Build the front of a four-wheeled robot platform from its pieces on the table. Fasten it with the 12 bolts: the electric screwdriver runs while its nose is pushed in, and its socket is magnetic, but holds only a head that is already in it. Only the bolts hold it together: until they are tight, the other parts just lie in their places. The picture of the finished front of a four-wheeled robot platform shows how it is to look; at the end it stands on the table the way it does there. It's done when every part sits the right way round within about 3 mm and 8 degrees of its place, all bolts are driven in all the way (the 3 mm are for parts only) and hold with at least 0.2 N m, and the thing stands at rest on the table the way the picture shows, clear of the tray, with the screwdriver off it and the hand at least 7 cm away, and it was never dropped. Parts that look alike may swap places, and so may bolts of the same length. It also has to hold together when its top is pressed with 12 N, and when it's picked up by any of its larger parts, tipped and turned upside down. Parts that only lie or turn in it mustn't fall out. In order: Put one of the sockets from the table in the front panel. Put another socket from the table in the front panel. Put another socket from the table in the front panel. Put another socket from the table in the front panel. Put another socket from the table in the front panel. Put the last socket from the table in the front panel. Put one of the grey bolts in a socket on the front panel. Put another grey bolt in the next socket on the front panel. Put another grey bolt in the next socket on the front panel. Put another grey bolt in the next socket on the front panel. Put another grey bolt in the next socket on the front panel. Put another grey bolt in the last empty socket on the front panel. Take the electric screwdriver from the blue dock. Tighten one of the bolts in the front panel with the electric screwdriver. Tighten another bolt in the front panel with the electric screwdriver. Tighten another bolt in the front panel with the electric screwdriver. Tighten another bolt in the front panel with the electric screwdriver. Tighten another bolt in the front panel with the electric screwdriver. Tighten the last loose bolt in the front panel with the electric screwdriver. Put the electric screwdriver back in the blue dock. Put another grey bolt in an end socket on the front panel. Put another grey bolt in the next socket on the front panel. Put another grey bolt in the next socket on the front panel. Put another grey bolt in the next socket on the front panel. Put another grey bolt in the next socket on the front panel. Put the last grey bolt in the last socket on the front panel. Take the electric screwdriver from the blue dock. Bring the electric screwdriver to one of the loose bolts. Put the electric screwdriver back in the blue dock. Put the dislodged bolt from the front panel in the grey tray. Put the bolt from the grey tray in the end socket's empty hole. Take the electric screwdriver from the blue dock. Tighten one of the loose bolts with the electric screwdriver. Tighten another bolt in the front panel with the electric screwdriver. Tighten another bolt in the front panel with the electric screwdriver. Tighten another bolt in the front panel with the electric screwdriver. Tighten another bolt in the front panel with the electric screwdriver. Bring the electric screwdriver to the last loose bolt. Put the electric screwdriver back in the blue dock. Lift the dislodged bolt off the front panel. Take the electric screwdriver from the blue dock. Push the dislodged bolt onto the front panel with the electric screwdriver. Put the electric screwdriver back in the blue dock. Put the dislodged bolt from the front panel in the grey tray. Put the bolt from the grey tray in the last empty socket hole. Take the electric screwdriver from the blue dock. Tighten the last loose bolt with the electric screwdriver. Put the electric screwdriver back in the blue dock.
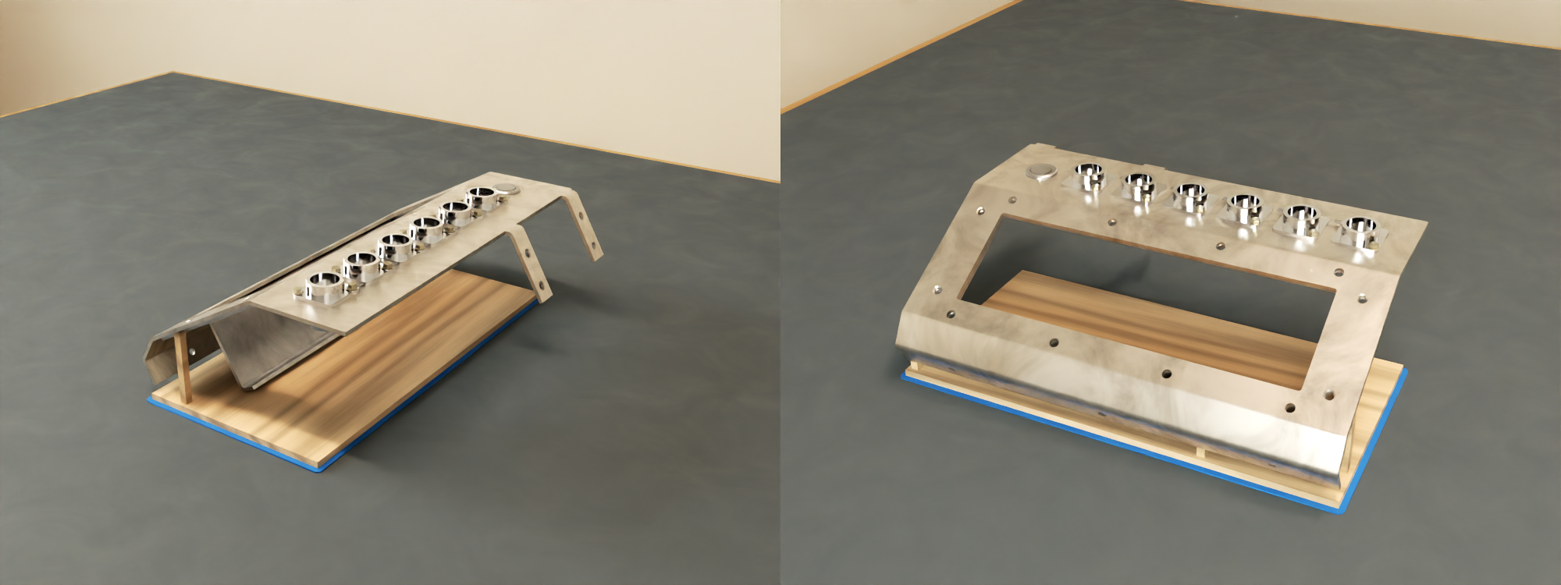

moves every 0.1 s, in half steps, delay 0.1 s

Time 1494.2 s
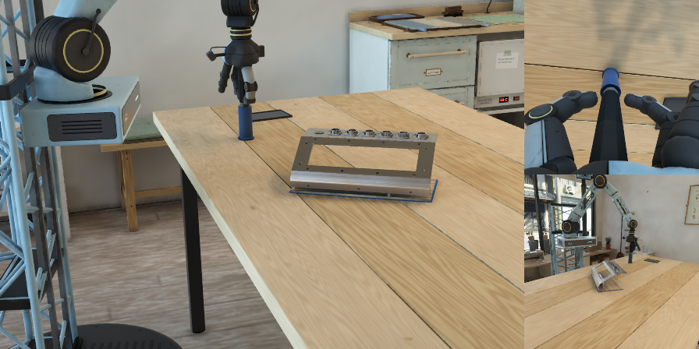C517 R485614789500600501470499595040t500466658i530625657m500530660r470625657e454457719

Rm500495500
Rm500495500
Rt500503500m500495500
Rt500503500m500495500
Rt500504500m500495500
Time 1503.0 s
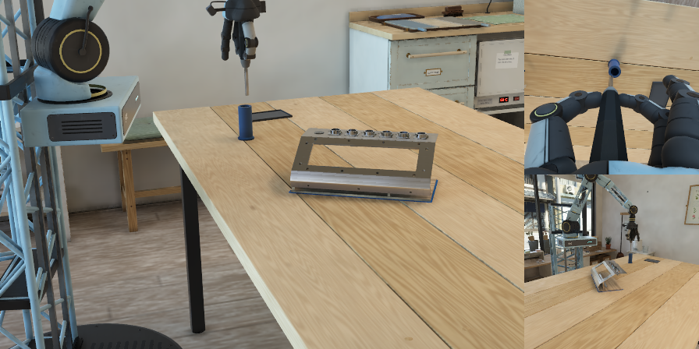C517 R488582785500600501470499595021t500475658i530594676m500519660r470595676e442445704

R565472432500498500500
R566474427
R566472427500498500500
R567472426497496500500
R567476426497496500500
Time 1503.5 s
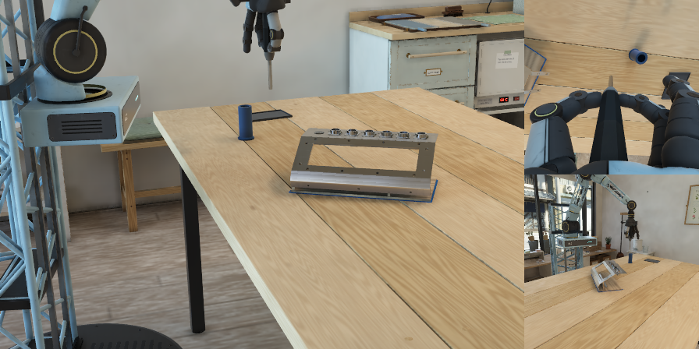C517 R505575767500600502468498595021t500475658i530594676m500519660r470595676e442442693

R569482427
R569484427500496500500
R567488426
R567492426498496499500
R569492424498496499500
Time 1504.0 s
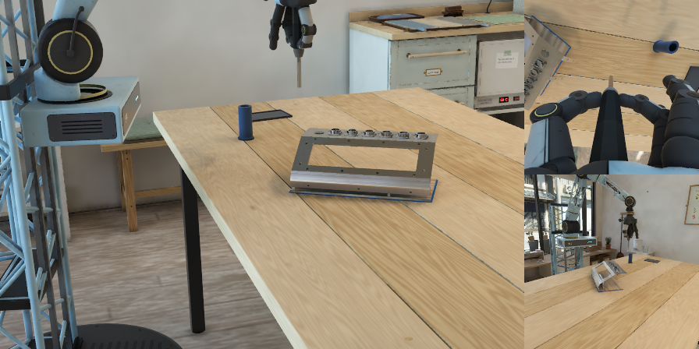C517 R524571747500600501465499594021t500475658i530594676m500519660r470595676e446442685

R570494423497496500500
R571496421497496500500
R570498426498494499500
R566500425
R566500425498496499500
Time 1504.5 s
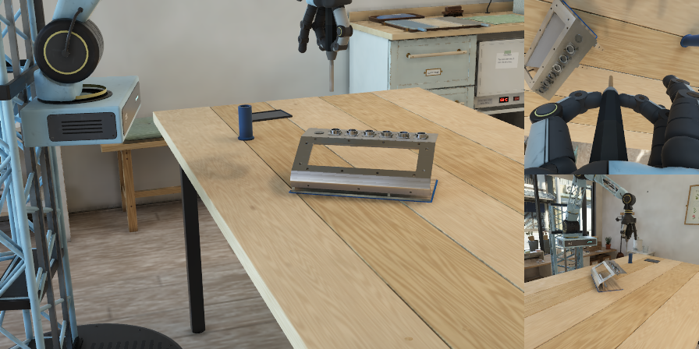C517 R543570727499600500460500592021t500475658i530594676m500519660r470595676e453445678

R564500426498496499500
R566502427500496500500
R566506425500496500500
R570510423498496499500
R569514424
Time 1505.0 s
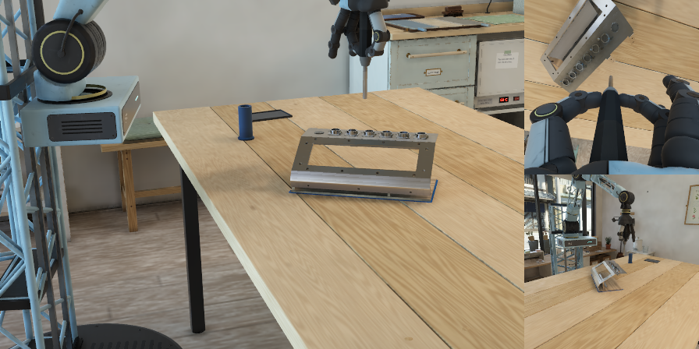C517 R561571707499600500456500590021t500475658i530594676m500519660r470595676e463450671

R567516426498498499500
R566518427498498499500
R565520429
R565520429
R565522429
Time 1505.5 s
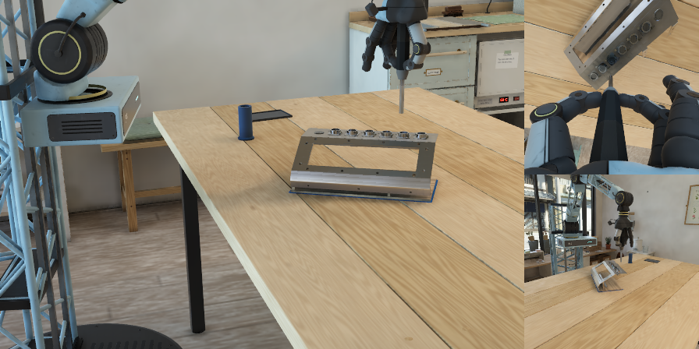C517 R580577687499600499455500589021t500475658i530594676m500519660r470595676e476460664

R562524432
R546526448
R528522469
R513514485
hold
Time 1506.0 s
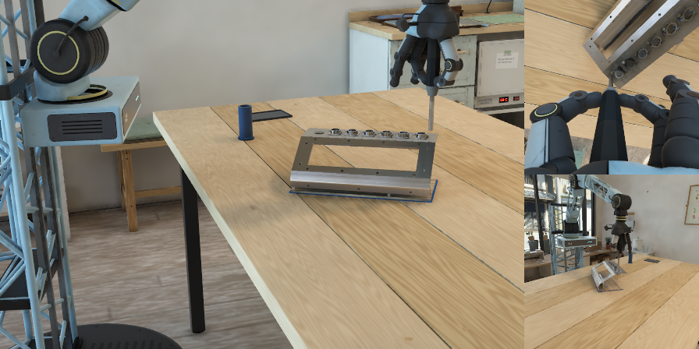C517 R592583674499600499455500589021t500475658i530594676m500519660r470595676e486470658

hold
hold
R499498502500498500500
R500498500
hold
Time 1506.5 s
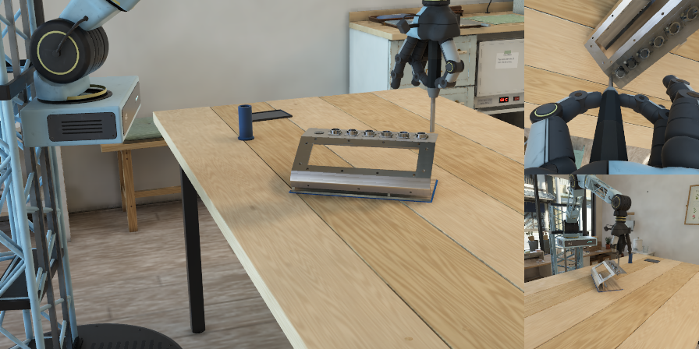C517 R592584673499600499454500589021t500475658i530594676m500519660r470595676e486471658

hold
hold
hold
hold
hold
hold
hold
hold
hold
hold
hold
hold
hold
hold
hold
hold
hold
hold
hold
hold
hold
hold
hold
Rt500512495
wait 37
R497498500
R493500502
R490500502
R487500503
R487502503
